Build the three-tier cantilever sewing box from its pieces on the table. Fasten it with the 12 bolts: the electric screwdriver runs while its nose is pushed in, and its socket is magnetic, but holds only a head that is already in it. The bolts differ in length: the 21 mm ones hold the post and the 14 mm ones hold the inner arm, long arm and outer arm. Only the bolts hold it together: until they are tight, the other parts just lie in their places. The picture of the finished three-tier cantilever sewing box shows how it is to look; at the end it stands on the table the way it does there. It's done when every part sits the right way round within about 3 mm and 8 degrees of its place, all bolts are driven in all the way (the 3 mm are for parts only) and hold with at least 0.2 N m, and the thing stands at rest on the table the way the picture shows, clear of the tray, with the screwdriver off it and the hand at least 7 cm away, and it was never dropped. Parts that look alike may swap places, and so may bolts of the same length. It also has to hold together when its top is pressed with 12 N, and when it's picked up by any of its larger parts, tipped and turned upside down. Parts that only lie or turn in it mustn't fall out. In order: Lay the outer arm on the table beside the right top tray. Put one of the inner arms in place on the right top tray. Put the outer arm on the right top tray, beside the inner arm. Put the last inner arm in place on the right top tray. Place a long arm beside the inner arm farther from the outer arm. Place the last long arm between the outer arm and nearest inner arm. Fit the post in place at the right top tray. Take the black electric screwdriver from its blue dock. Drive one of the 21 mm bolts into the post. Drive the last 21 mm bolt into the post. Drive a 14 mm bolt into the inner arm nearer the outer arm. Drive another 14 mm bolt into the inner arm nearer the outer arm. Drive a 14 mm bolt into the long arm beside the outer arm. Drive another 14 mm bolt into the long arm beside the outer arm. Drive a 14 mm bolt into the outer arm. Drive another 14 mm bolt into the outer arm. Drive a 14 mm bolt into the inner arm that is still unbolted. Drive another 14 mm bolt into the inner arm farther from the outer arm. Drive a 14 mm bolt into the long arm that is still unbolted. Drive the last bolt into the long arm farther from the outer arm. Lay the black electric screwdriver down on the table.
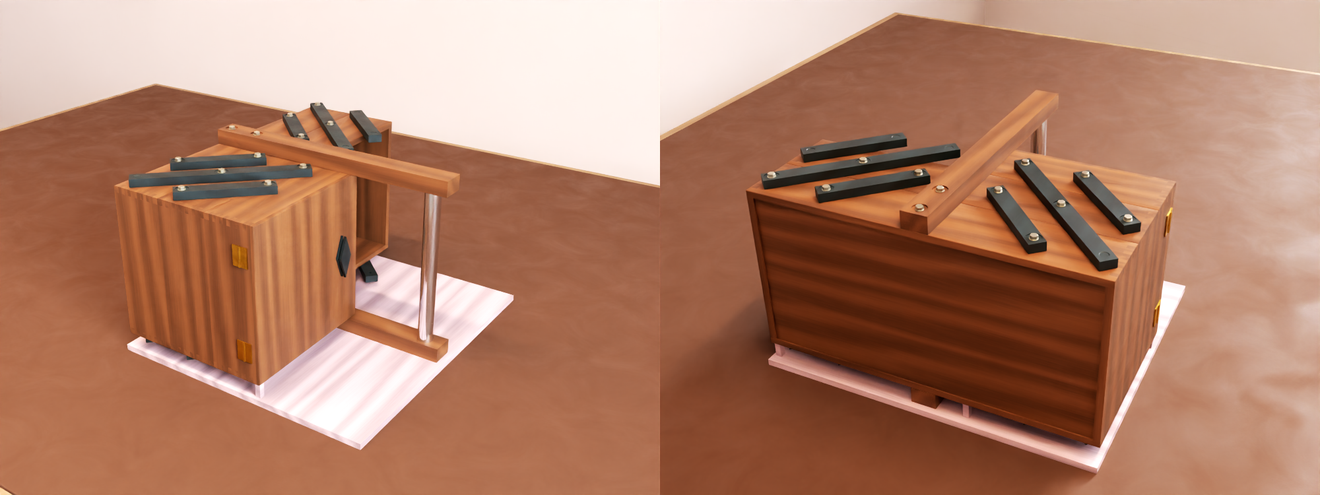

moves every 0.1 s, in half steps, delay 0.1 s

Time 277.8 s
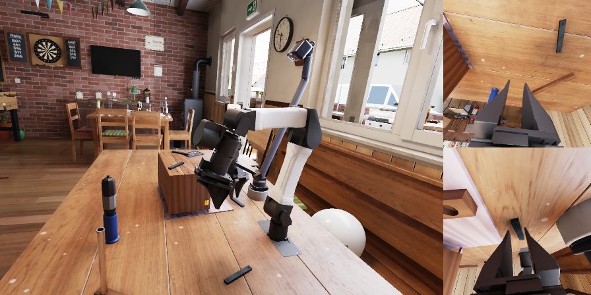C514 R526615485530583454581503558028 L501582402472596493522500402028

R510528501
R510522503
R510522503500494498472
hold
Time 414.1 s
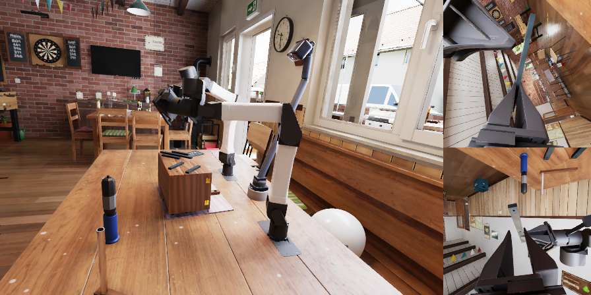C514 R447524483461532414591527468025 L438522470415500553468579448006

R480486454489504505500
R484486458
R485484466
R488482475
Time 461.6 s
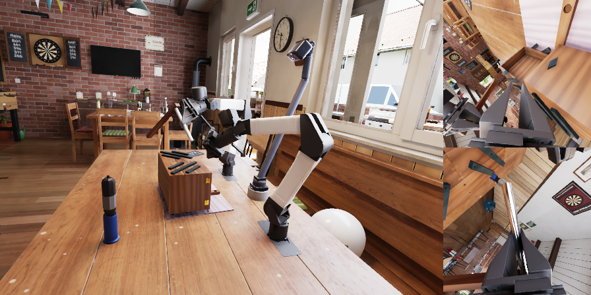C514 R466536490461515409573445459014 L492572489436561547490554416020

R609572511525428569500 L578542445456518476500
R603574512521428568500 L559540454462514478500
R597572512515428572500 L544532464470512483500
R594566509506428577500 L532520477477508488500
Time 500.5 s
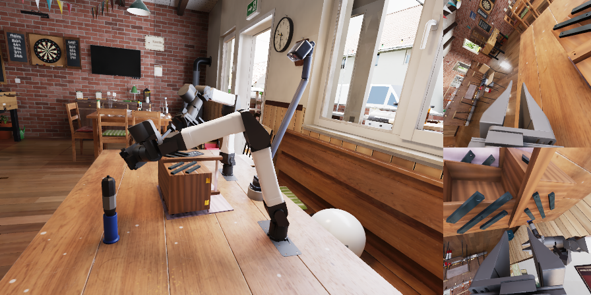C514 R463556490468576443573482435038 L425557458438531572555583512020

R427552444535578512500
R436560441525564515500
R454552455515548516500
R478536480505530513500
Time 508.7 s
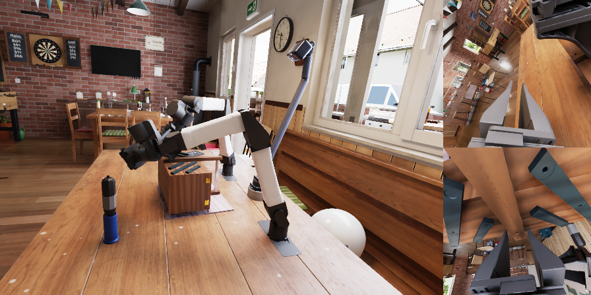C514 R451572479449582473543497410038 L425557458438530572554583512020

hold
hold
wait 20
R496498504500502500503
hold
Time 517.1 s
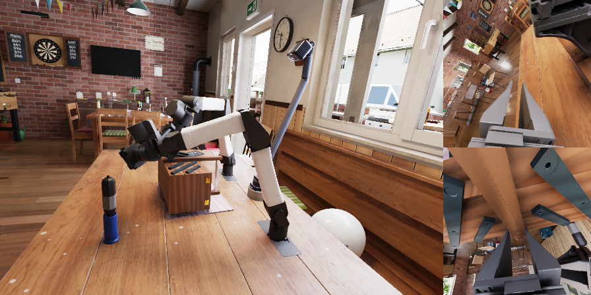C514 R450572479449582473543497410038 L425557458437530572554583512037

L501506432443488563500
R497496506 L507508412431484571500
R497490508504500496500 L510500399422482579500
R499480510507500495500 L511490393415482582500
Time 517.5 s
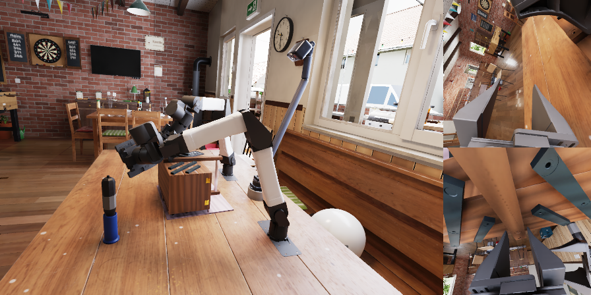C514 R450572479449582473543497410038 L425562451430531564538592497064

R501466510509496495500 L513488391409480581500
R497458528511494493500 L513494391406480577500
R493462572515494491500 L511502389402478571500
R482476617521496488500 L507510388399476564500
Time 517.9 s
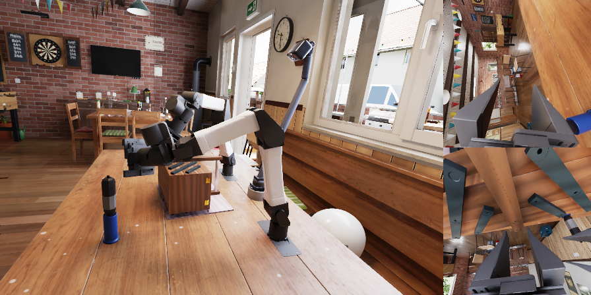C514 R450566479448581472544497410038 L428563437416527547511593466064

R469490650523498486500 L503516388398474560500
R462488663519500488500 L503522392394472554500
R462486663513498493500 L500528403393472548500
R469488654 L501534414391472541500
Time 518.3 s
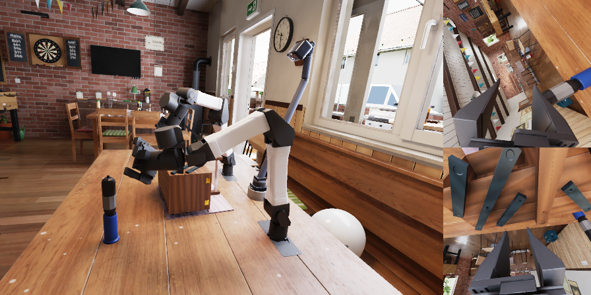C514 R443566497452586482540503409038 L430568424407523529497573432064

R479498647507492495500 L504538418390472535500
R490508642505488494500 L510552419393474525500
R501516635503486494500 L518572425396476514500
R515524632501484494500 L513574431409480507500
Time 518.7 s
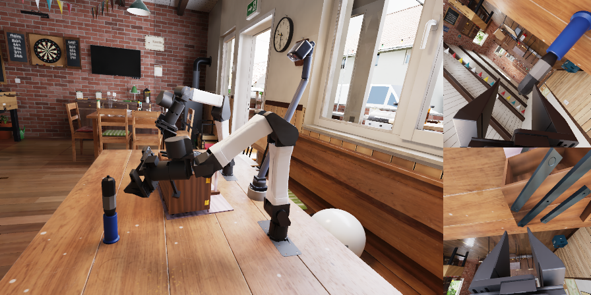C514 R439566520456589487539506408038 L431579415403522510499537407064

R529530628499482492500 L494556443425482507500
R542532623497480494500 L474534457445486507500
R549536613494480495500 L458522474469490505500
R554536604494482497500 L459520488486494503500
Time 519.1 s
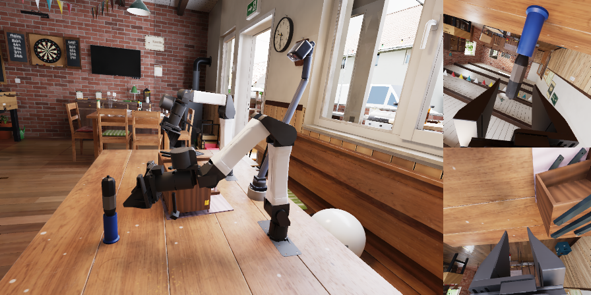C514 R444571540462592488541505409038 L431587408402521496505507400064

R551536592 L462514494494496499500
R543530577494488501500 L464504496498498500500
R532526558
R522520542495494506500
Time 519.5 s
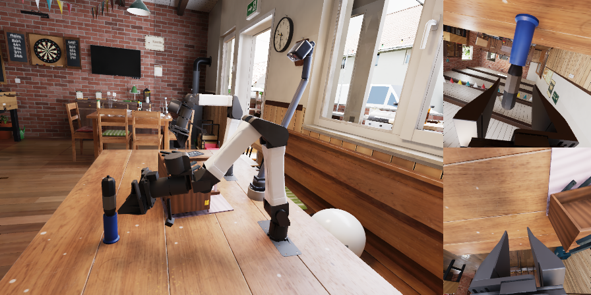C514 R452577555465593486543503410038 L428591408403523495507504400064

R513516529
R508512519497496506500
hold
hold
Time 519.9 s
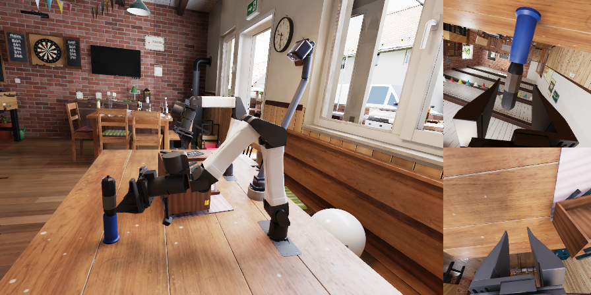C514 R455579560465593486543502410038 L427590408403522495507504400064

hold
R498502500
hold
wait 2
R498500500498498504500
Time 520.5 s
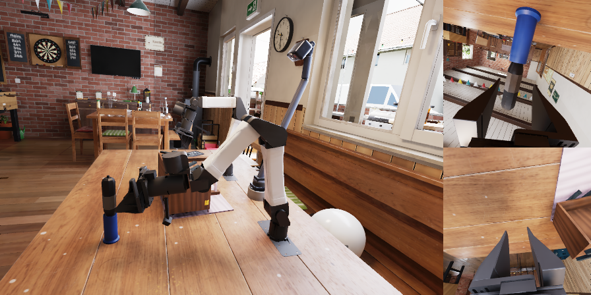C514 R455580560465592485543502410038 L427590408403522495507504400064

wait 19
L480508500
L466512501496498500500
L452514501494498499500
L441514502
L439510504
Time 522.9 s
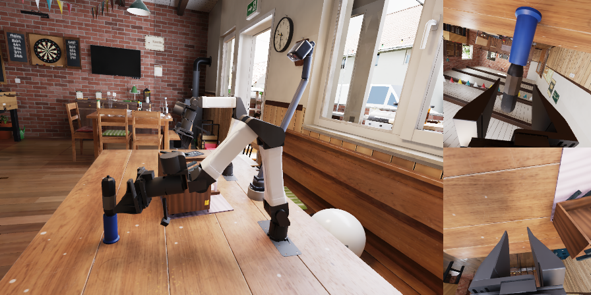C514 R455580560465592485543502410038 L424591408403523495507504400064

L443506502494500501500
L452506501
L462508502
L472510503
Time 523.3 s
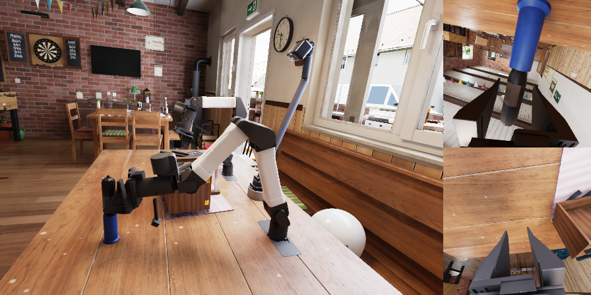C514 R455580560465592485543502410038 L417591408402521495506503400064

hold
hold
hold
L492512499496498498460
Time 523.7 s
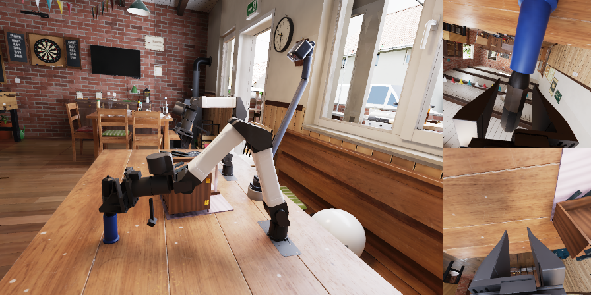C514 R455580560465592485543502410038 L415591409402521495506503400064

L492512499496498498460
L492512499496498498460
L492512501498498496466
hold
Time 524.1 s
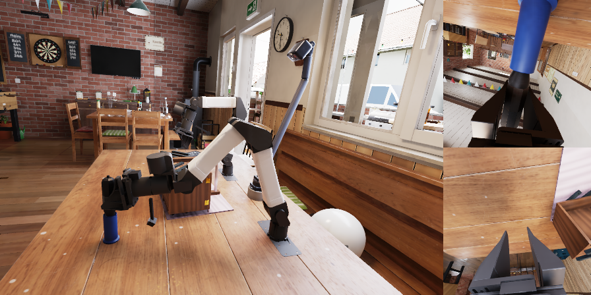C514 R455580560465592485543502410038 L415591409402521494506502400035

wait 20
R495500514502502502476 L488466499495500508500
R490500535510506497500 L482386496493500525500
R483502567517516494500 L482334496493500533500
R476504598523524488500 L482310494492498535500
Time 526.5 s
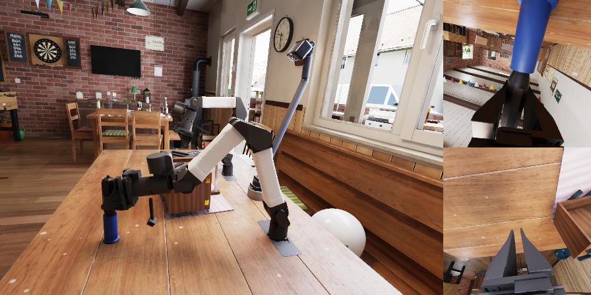C514 R454580563465593487541503409014 L415591409402521494506502400035

R471506626526532484500 L484292496
R472506644528536485500 L486280497
R474506656527536487500 L486278497492500539500
R474504660527536489500 L490288497492502537500
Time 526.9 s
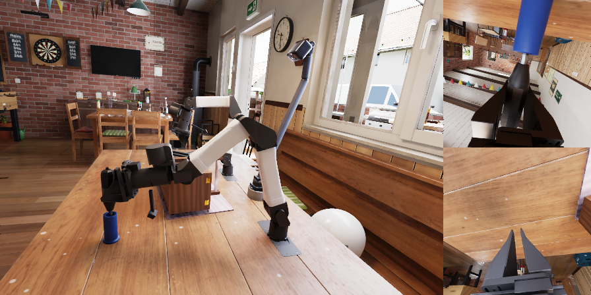C514 R450582580470595502524510404014 L415580408402520494506502400035

R476504662525534490500 L494300497
R481504665525534490500 L498308498
R489504666523532490500 L502312500
R496506664523530490500 L504310502
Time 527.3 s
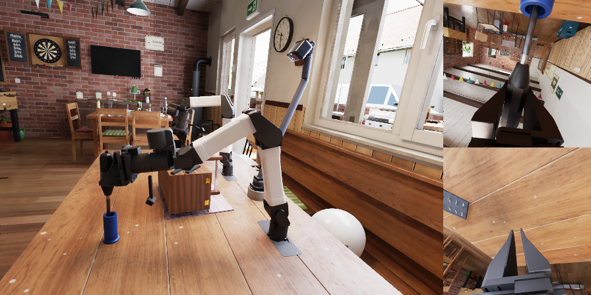C514 R448584602477596516506518402014 L414570408402519494506502400035

R498506665523530492500 L506304505
R498510665523528494500 L510302505495502532500
R498512665522526496500 L530314503495500526500
R497512669522524496500 L562338500496496518500
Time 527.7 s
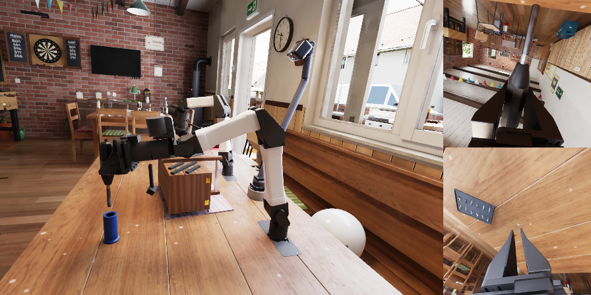C514 R449586623485595526491525404014 L415561408402520494506502400035

R499510671522524498500 L595354499497492512500
R503508673524522498500 L620358502499490512500
R509508672524522500500 L634358503501490514500
R515508668526520501500 L642370504500490516500
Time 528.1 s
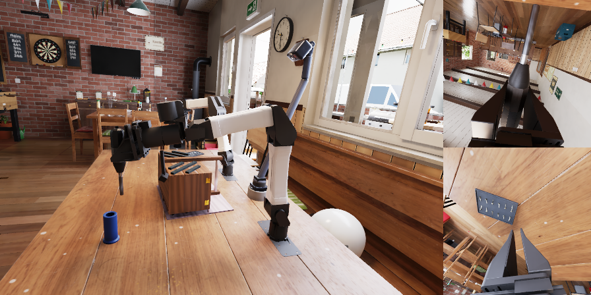C514 R450588645490593535479532408014 L428550409403523492508502400035

R517508656524518500500 L642386504501490514500
R514508640522516500500 L640402504501490514500
R510506618520512500500 L640414502499488514500
R509504593516510500500 L640420502498488516500
